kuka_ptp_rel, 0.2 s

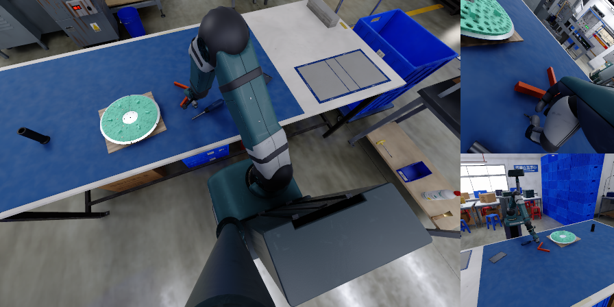R joints -16 38 113 -10 0, 594 166 17, 2 1 -100, 96 27 2, 2, tips 18 34 107, 18 59 108, 6 43 74. Torso joints 550. Base. Camera -7 155 716, 34 -12 -93, -33 -95 0

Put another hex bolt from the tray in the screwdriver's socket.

PTP_REL {A1 -0.33, A2 1.72, A3 -0.69, A4 -0.98, A5 0.06}
